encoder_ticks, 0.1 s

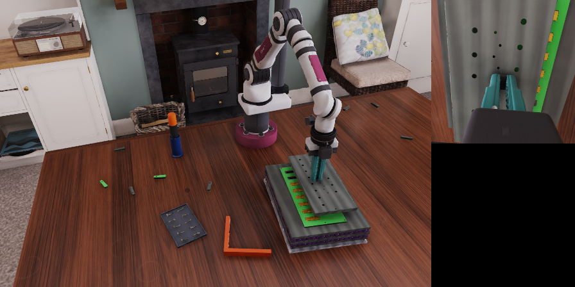R joints -6 33 97 -15 58 -3, 420 41 883, 0 0 -100, -12 -99 0, 7. Camera 1127 -416 1604, -79 17 -59, 25 97 -5
1985,2428,3150,1872,2713,2010,7

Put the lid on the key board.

2016,2442,3139,1869,2705,1985,0
